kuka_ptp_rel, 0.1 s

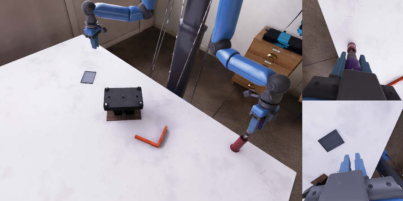R joints 30 -4 106 0 -102 39, 367 -379 184, 0 0 -100, -93 -36 0, 15. L joints 64 5 99 0 -92 0, 271 601 205, 9 19 -98, 90 -45 0, 35. Torso joints 838. Base. Camera 935 494 835, -54 -38 -75, -65 75 9

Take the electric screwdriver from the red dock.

R: PTP_REL {A1 -0.07, A2 0.01, A3 0.00, A4 -0.02, A5 -0.01, A6 0.06}
L: PTP_REL {A1 -0.44, A2 0.89, A3 2.83, A4 -0.04, A5 -3.72, A6 0.17}
L: GRIP(25.3)
